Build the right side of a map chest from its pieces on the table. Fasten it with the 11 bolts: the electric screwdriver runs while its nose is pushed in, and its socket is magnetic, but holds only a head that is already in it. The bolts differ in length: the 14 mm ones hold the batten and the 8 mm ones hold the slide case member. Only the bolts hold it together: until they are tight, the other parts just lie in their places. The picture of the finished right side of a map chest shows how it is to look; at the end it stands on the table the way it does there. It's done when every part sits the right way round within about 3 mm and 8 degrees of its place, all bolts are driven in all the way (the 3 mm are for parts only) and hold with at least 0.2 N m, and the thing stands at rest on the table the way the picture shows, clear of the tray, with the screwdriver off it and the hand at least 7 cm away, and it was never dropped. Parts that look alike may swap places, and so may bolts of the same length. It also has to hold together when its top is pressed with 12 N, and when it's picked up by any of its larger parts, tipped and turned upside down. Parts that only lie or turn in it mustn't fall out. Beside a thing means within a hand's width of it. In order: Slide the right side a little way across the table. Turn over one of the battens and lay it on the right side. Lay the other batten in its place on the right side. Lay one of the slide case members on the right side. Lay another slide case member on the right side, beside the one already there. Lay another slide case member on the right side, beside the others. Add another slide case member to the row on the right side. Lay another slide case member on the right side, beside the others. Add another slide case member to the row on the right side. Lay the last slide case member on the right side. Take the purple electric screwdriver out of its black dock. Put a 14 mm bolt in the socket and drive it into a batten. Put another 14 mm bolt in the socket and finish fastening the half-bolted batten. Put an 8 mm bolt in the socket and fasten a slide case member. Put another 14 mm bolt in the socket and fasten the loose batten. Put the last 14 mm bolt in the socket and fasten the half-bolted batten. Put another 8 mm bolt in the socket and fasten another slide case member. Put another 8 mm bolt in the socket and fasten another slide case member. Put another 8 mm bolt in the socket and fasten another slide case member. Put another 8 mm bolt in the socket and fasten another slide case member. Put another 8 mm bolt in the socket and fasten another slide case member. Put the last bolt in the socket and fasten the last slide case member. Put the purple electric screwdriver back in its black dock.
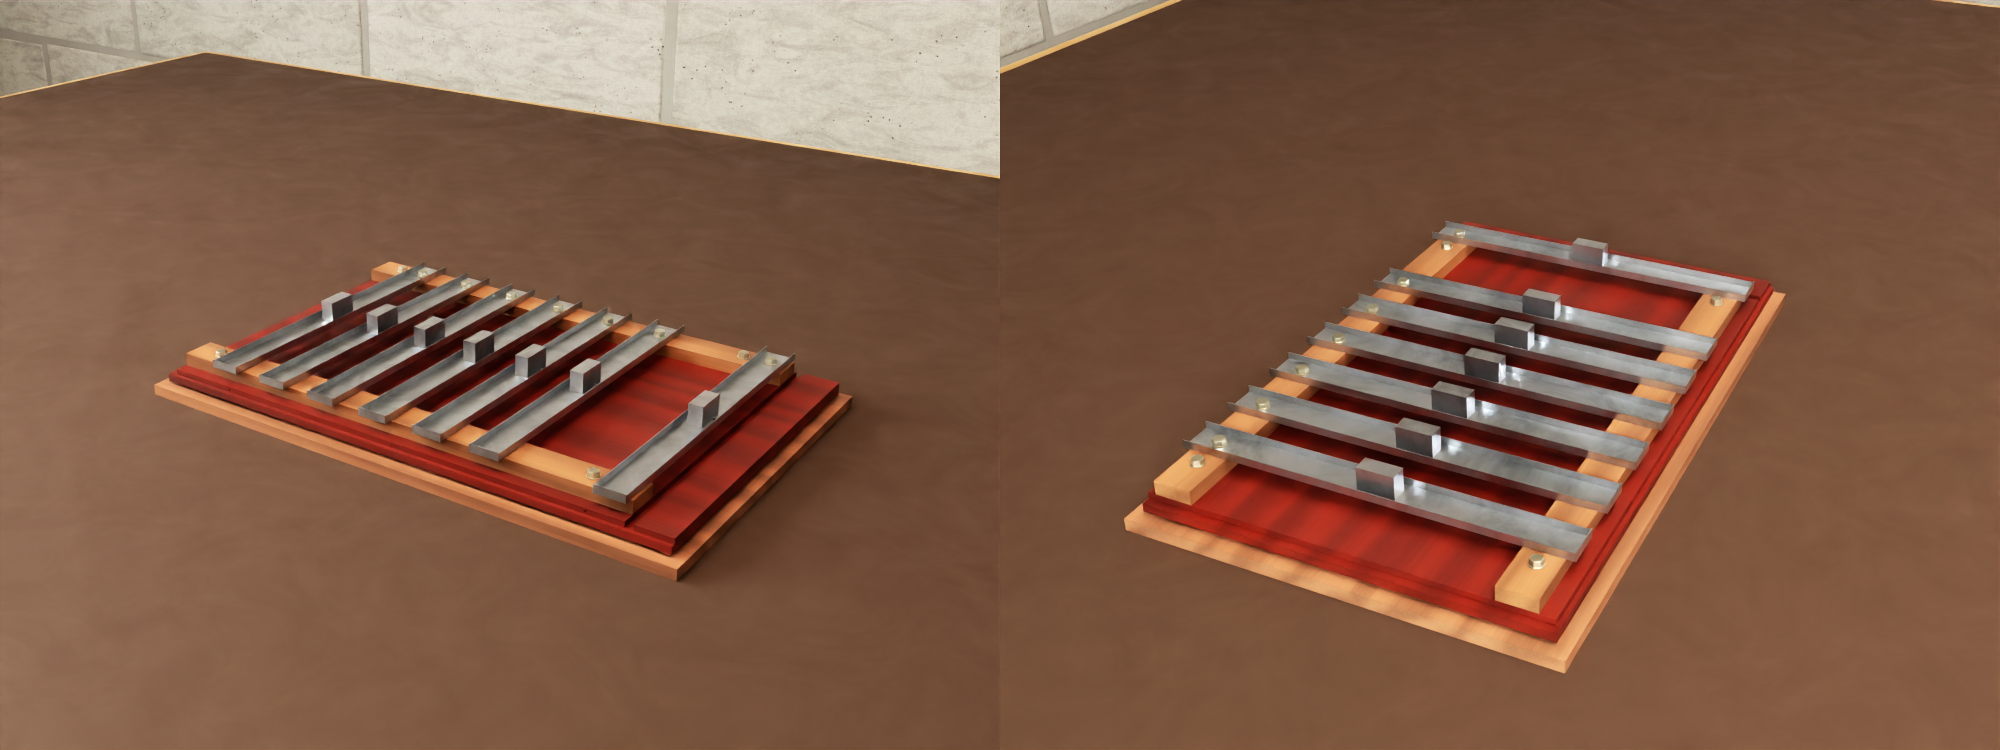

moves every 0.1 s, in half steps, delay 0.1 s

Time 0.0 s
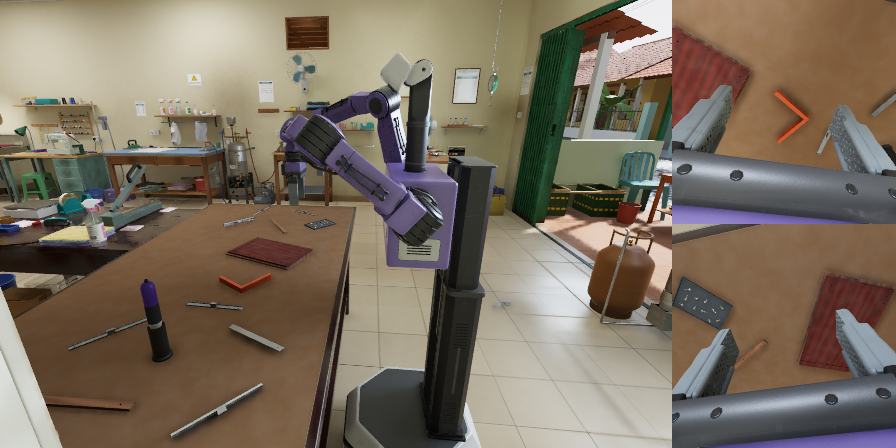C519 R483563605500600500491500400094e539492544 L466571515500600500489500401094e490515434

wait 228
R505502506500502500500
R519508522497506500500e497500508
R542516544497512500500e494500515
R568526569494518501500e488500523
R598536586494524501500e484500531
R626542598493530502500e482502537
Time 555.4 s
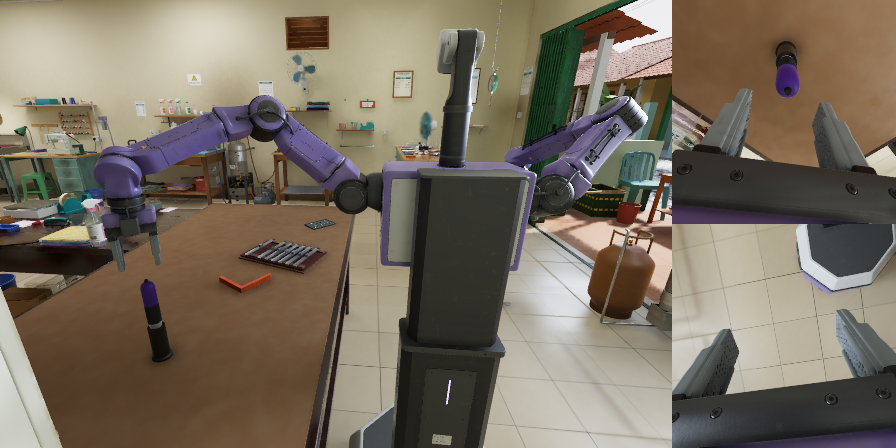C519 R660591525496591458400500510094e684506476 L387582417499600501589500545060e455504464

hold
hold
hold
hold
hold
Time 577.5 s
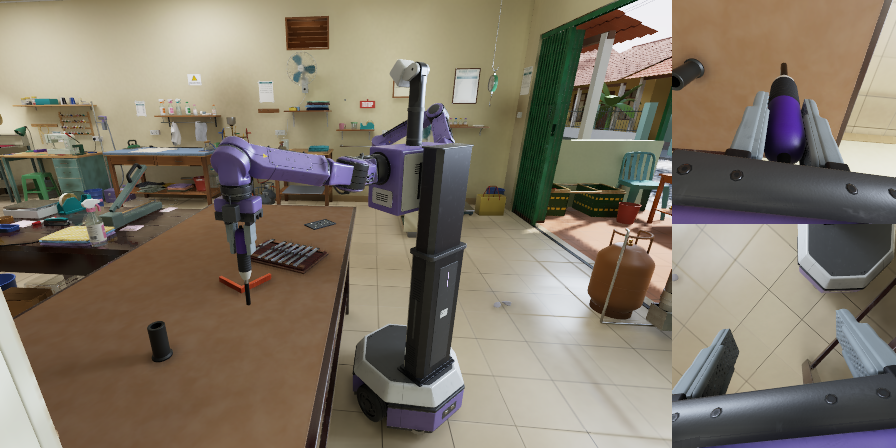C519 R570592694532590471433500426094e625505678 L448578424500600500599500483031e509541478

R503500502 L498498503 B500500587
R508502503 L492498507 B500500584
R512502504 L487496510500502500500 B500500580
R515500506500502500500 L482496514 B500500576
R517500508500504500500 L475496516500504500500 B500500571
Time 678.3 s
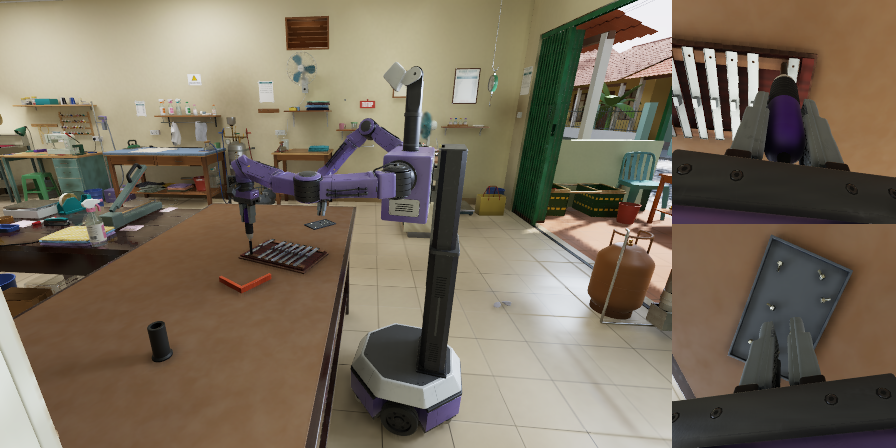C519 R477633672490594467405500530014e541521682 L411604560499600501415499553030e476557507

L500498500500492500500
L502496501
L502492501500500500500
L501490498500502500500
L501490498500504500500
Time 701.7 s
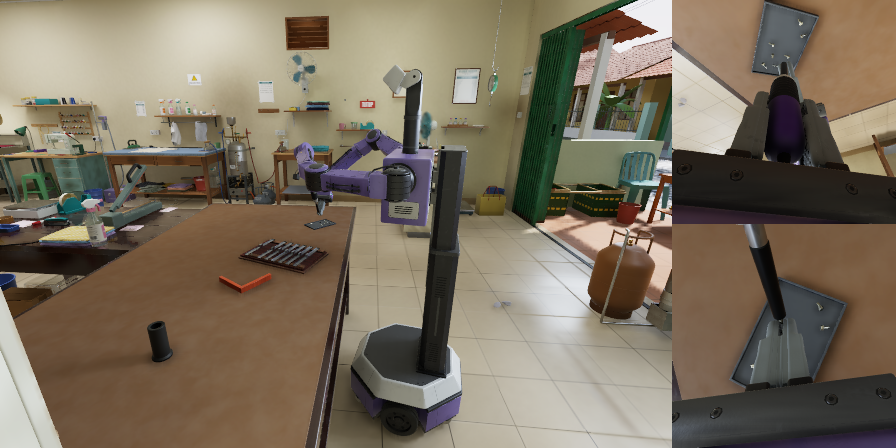C519 R476630669481577440405500530002e552536696 L470594650514591540432479571030e482557548

L500500500507538518500
hold
L500500500504510505500
hold
hold
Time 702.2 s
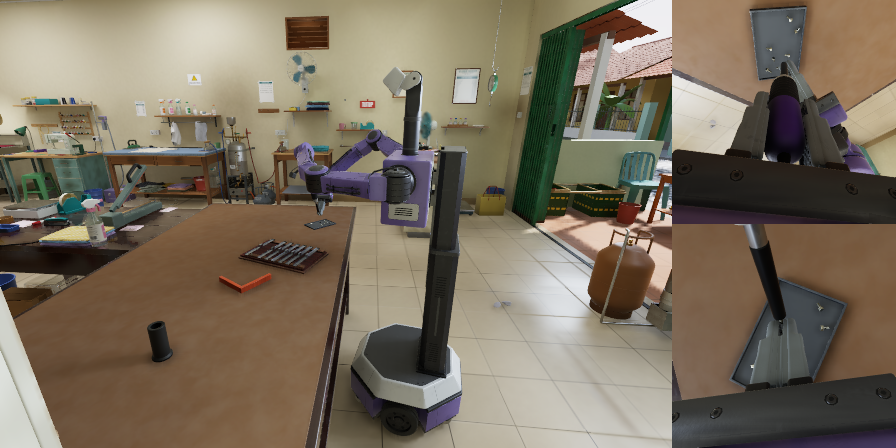C519 R476630669481577440405500530002e552536696 L470594650514590540453470583030e482559548

hold
hold
L502500501502508504500
L502498501504522511500
L500498500505536516500
L500498500508542519500
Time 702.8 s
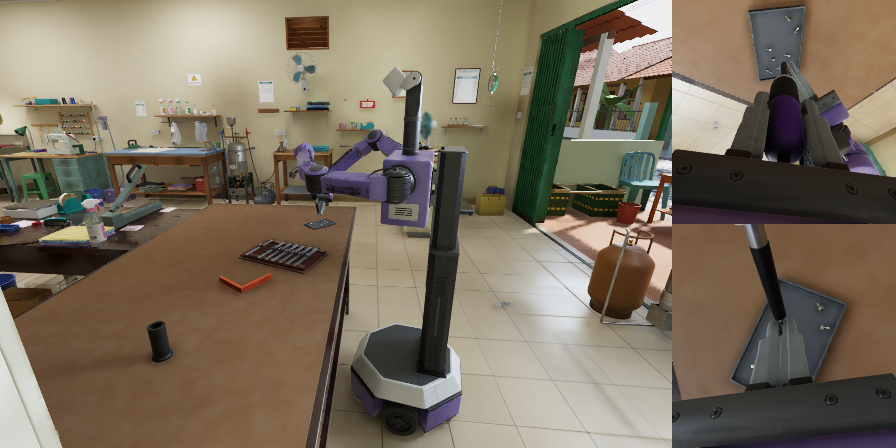C519 R475630668481577439405500530002e552536696 L470594650514590540458468585030e482559548

L500498500508544519500
L500498500508544519500e504512505
Re500502500 L500498500505536516500
Le504508505
Re503508500 L500500500502508504500
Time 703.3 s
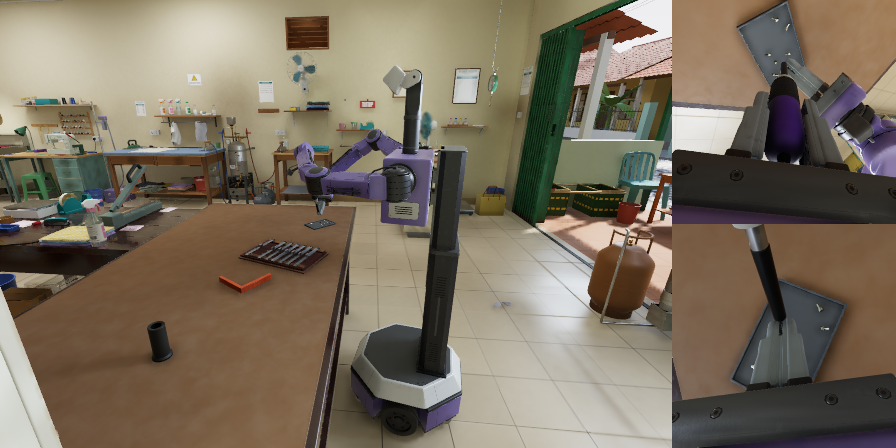C519 R475630668481577439405500530002e552535696 L470593650514591540490461592030e482561549

Le498494499
hold
hold
hold
hold
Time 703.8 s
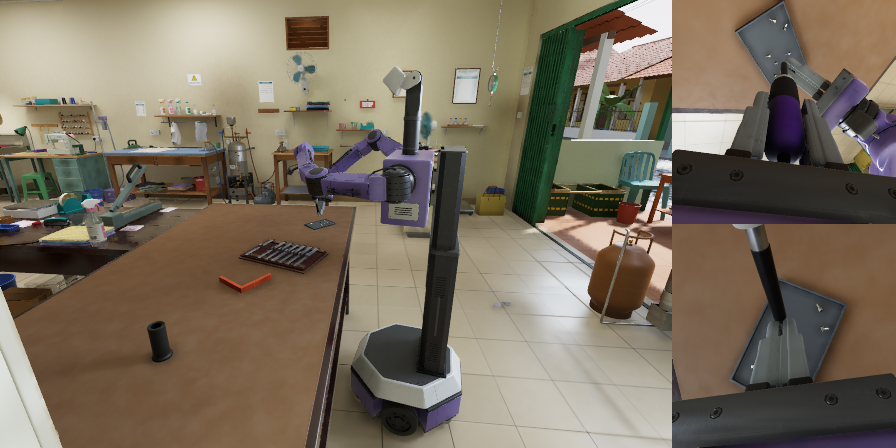C519 R475630668481577439405500530002e552536696 L470594650514591540495460592030e482562549

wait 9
L500498500502500501500
hold
hold
hold
hold
hold
hold
hold
R501500498500498500514
R501500498500498500510
hold
hold
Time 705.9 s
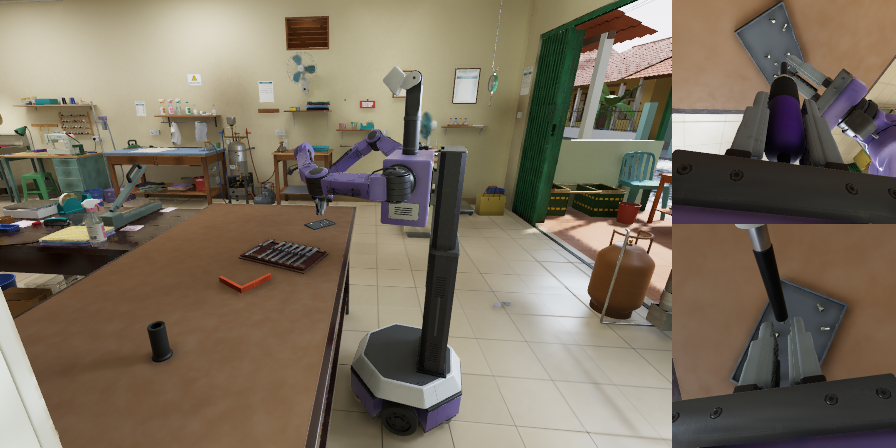C519 R476630668481577439404500529012e552536696 L470594650514590540495460591030e482562549

R500500500 L500494497
R502502501 L499490494
R502502494 L498482486
R500500480499500502500 L497478475498496499500
R496496452496500502500 L492476454497492500500
R491492423493498502500 L486478429493484502500
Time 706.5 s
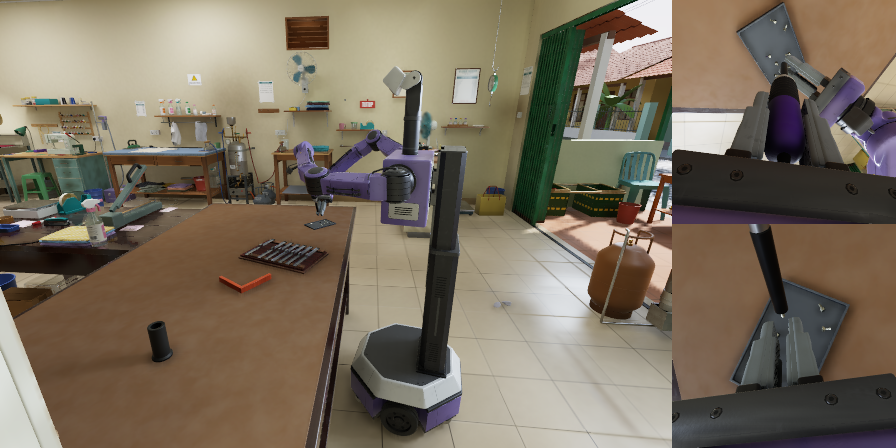C519 R476631668481577439404500529012e552536696 L469592648513590540494460591030e481561547

R488490396490498503500 L480482400490476503500e471488413
R485490381490496503500 L476490376486470502500
R484490375490496503488 L475496361484466501500e478488383
R483490374490496503500 L477500355482464501500
R484492372489498504500 L477504352482462501500e493482380
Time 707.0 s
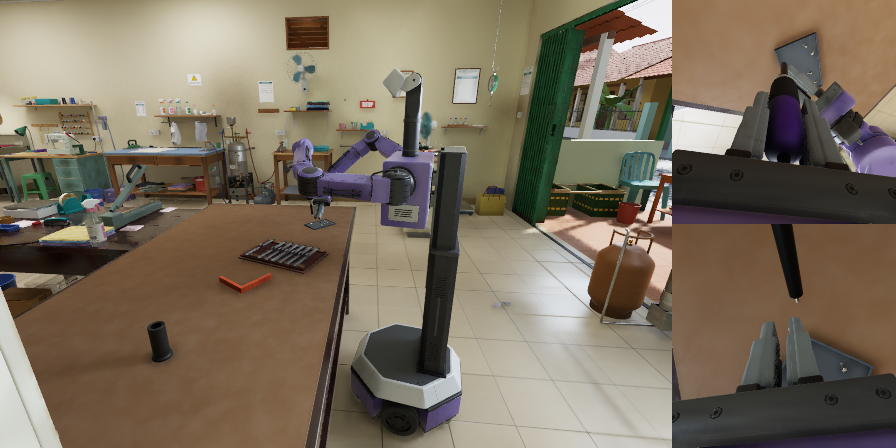C519 R473629647481573434404500527012e548536692 L465589628505593536479466592030e476558529

R485492374489498504500 L477504352483462500500
R484492372489496504500 L474504352483462500500
R483496370489496504500 L475506351482462497500e517482388
R480494367489496504500e451522463 L478504350482462497500
R479494369489498504500 L482504351482462494500
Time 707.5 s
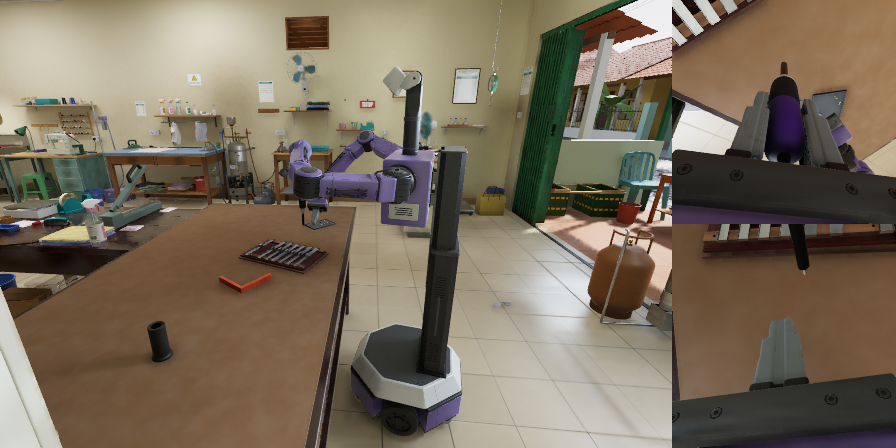C519 R470628620482568428403500524000e538537686 L461590597497597524454477586030e477553504

R481496370490498503500 L482506351482462494500
R482496371490498503500 L481506356482460494500
R483496370490496503500 L477508358484460495500e545494411
R483494370489496504500 L476510356483460492500
R481494370489498504500 L478514360486462492500
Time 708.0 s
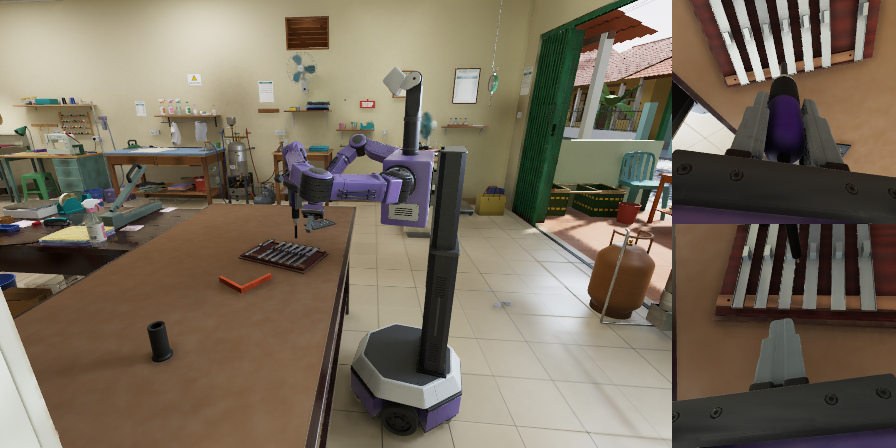C519 R466627592483562424402500522000e527541675 L457592567496599511431489571030e485551483

R479494372489498504500 L481520373486466492500
R480498377490498503500 L489526399489474494500e539514449
R484502385490498503500 L493528430491482496500
R487510405490498503500 L496528459
R492518428 L499524482
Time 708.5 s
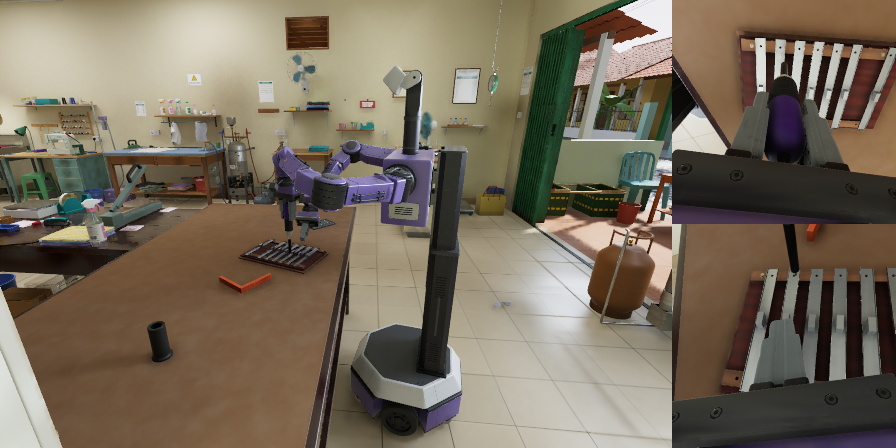C519 R462626565484556419402500520000e518548661 L453596542499600502416498555030e494553469

R494522458 L499516494500498500500
R496522479
R498516493
L502498501
R499504502
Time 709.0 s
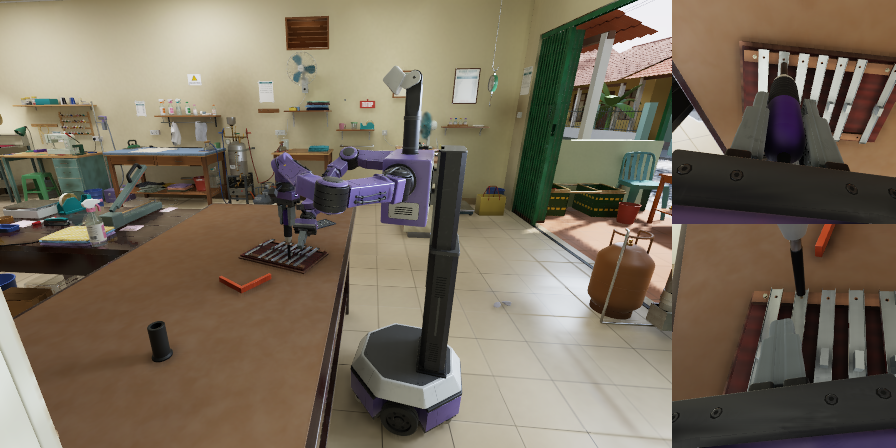C519 R461630555484554417402499519000e515555654 L453600540500600501415499553030e495554468

hold
hold
hold
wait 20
R499504504497500500500 L498498493
R497506508 L496498489
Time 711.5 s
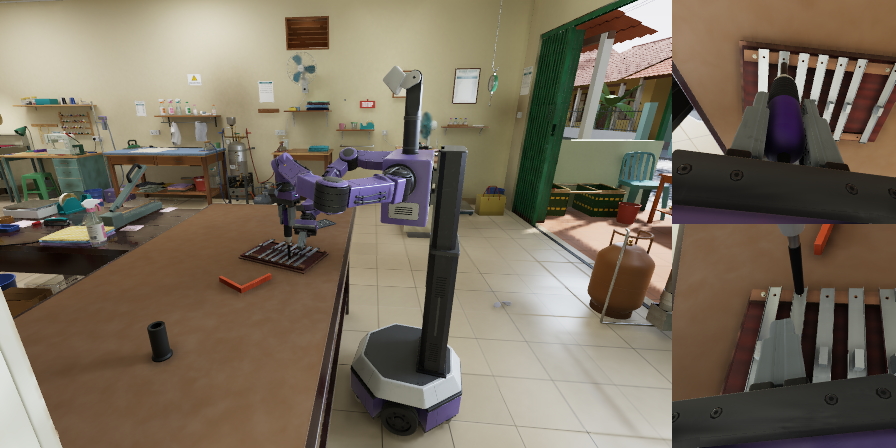C519 R461631556484554417402499519000e515555654 L453600540500600501415499553030e495554468

R497510508
R498508503 L498500496
L500502500
L500506500
L501506498
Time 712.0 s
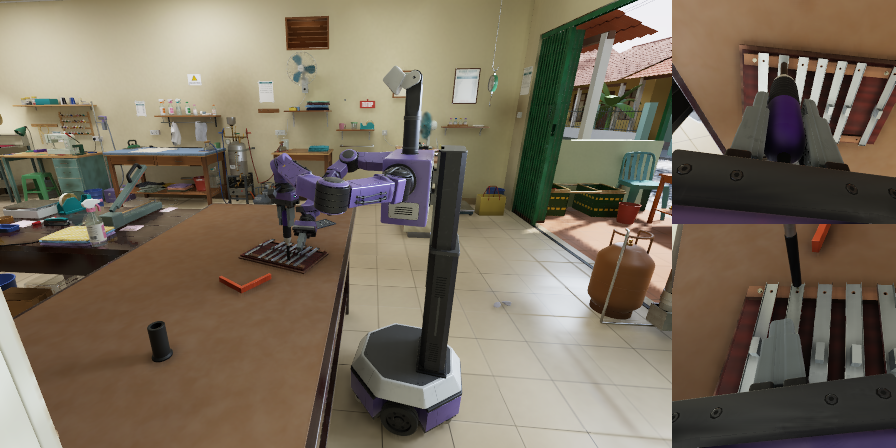C519 R460633556483553417402499519000e515557655 L452600539500600501415499553030e496554467

L503506500
L503506500
L502506501
hold
L500500500
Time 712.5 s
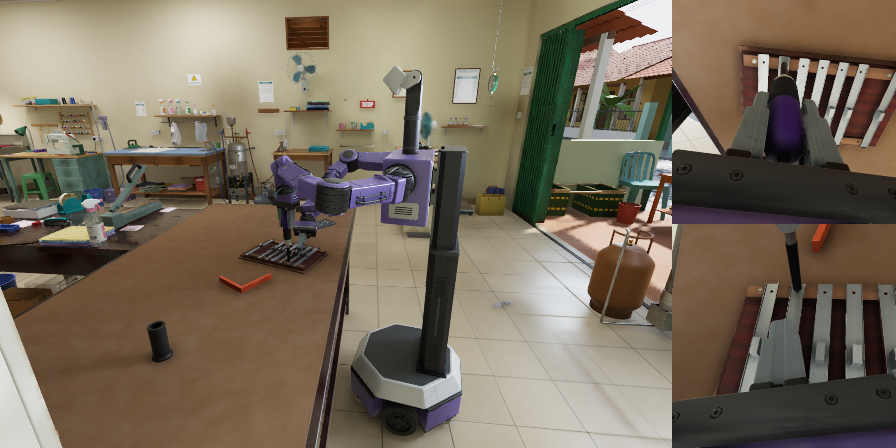C519 R460633556483553417402499519000e515557655 L453602539499600501415499553030e496555467

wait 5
L502500501
R500500500 L502502501
L502504501
L502508501
L500512500
R499502502 L500512500
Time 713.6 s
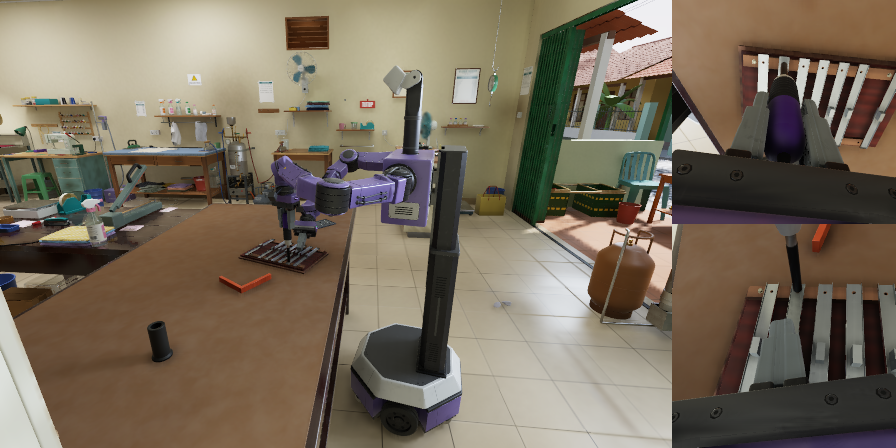C519 R460633556483553417402499519000e515557655 L453603539499600501415499553030e496555467

R499506502 L500510500
R499508502
R500510500
R498510499
R498510499e500510500
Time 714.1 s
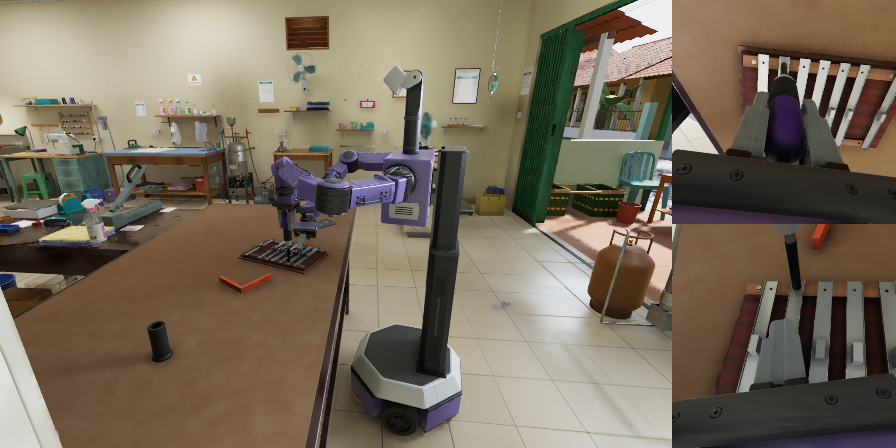C519 R460634556483553417402499519000e515558655 L453603539499600501415499553030e496555467

L500508500
R499508502
R499508502503500500500
hold
R500508500
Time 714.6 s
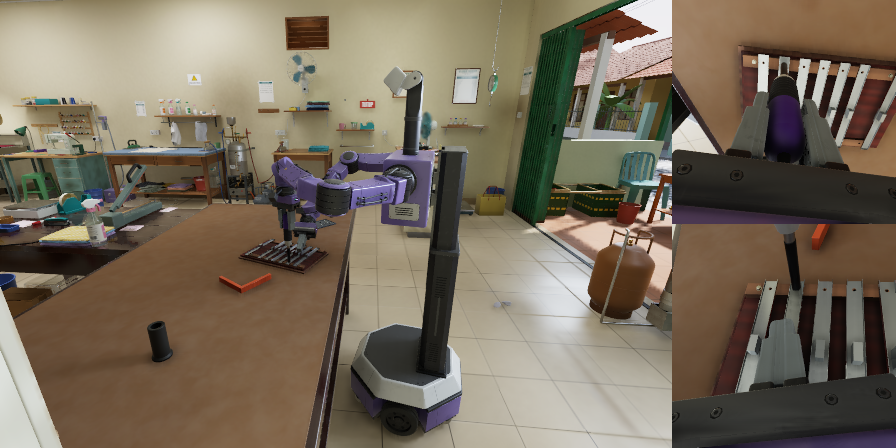C519 R460634556483552416402499519000e515559655 L453603539499600501415499553030e496556467

hold
hold
hold
L500508500
L500510500
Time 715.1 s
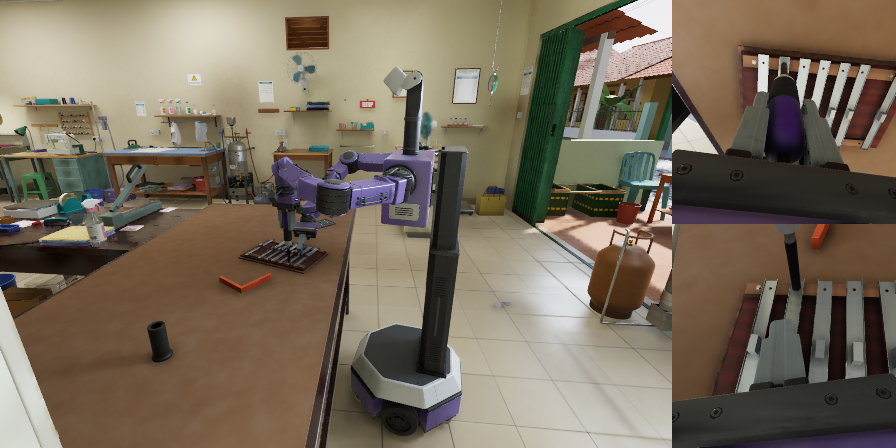C519 R460634556483552417402499519000e515559655 L453603539499600501415499553030e496556467

hold
hold
L498508499
hold
hold
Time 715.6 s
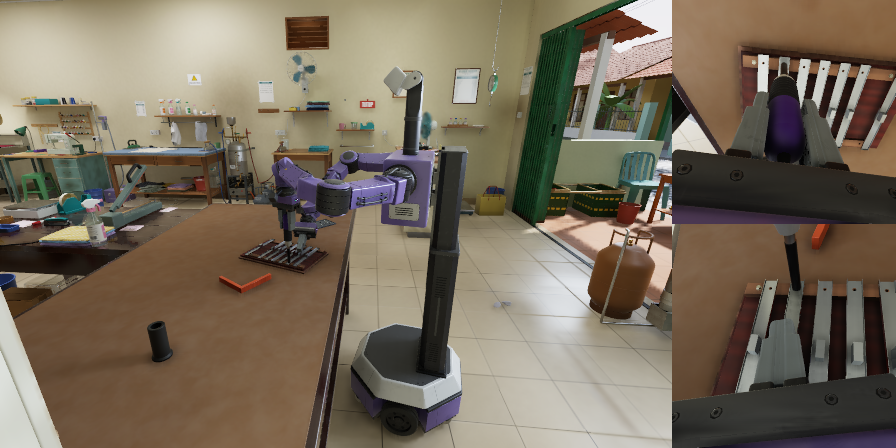C519 R460634556483552417402499519000e515559655 L453604539499600501415499553030e496556467

hold
hold
hold
hold
L498508499
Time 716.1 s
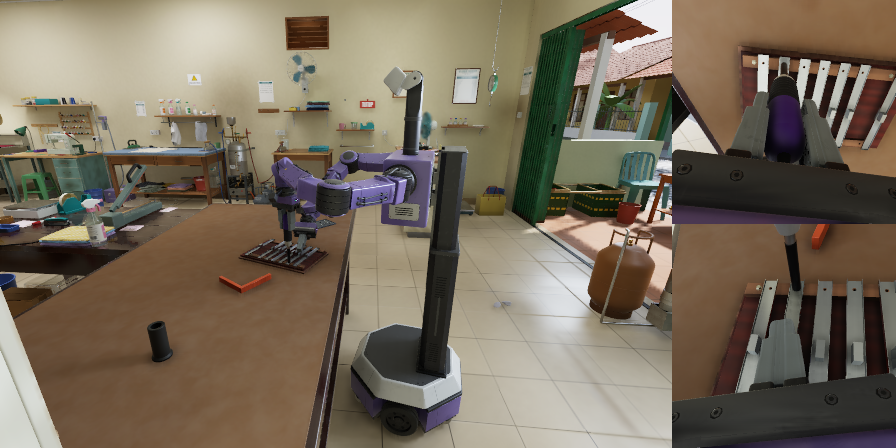C519 R460634556483552417402499519000e515559655 L453604539499600501415499553030e496556467

hold
hold
L498510499
hold
hold
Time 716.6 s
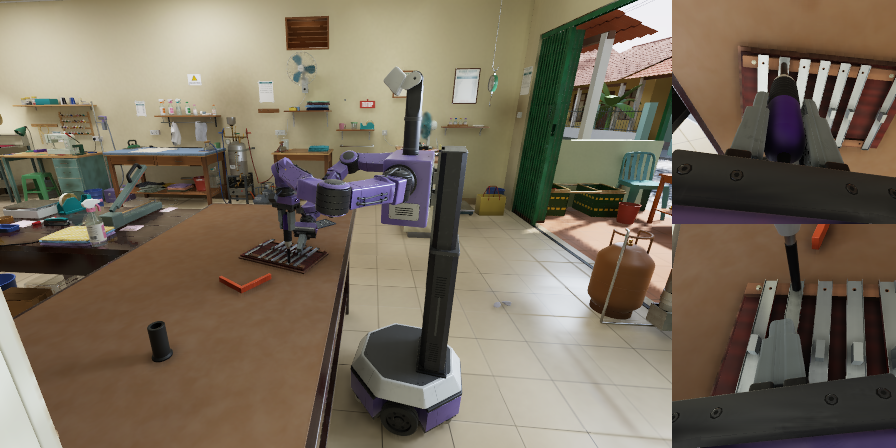C519 R460634556483552417402499519000e515559655 L453604539499600501415499553030e496556467

hold
hold
L500508500
hold
hold
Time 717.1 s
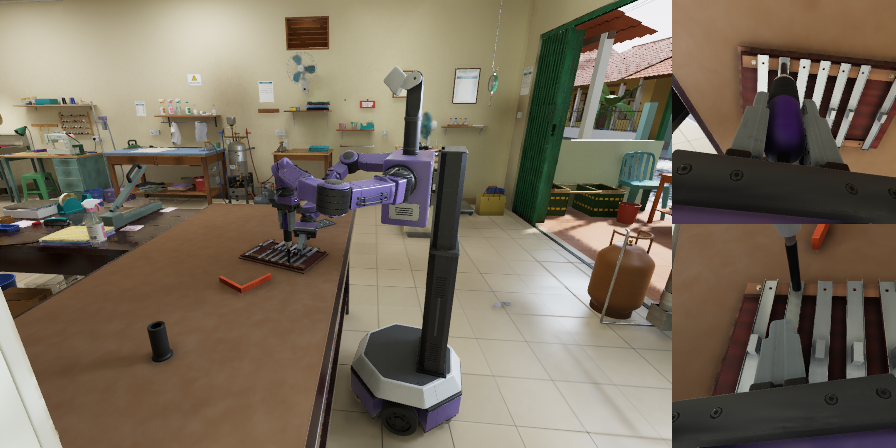C519 R460634556483552417402499519000e515559655 L453604539499600501415499553030e496556467

hold
hold
hold
hold
hold
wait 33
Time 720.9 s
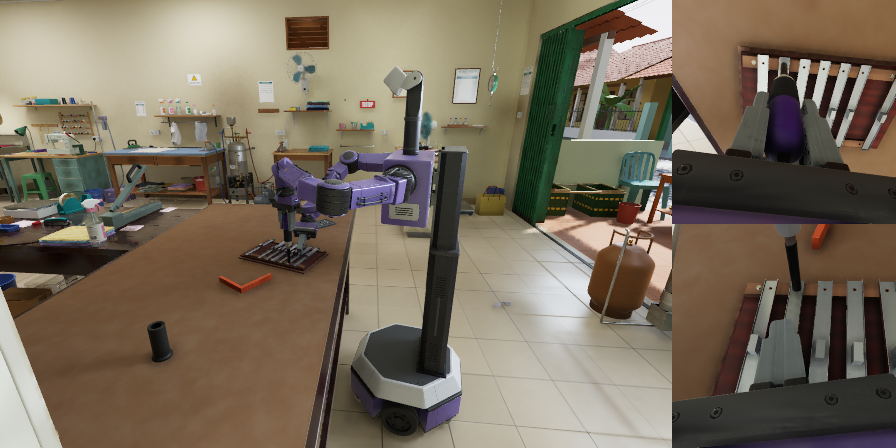C519 R460634556483552417402499519000e515559655 L453604539499600501415499553030e496556467

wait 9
L500504500500498497500
L500500500500496497500
L498490499500494497500
R499506502 L501478498
R499500502 L501460498500496500500
R502488501 L503442500500496500500
